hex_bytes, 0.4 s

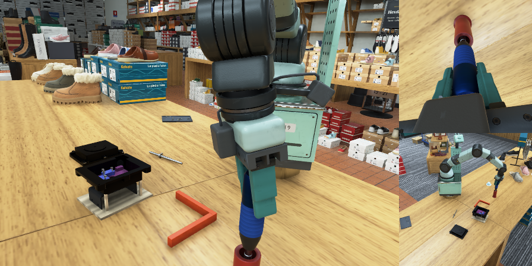R 87 202 330, 21 98 4, -22 0 98, 34. Camera 389, 1 32 95, 100 -4 0

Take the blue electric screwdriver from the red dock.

79C82151980481A7DFBF0
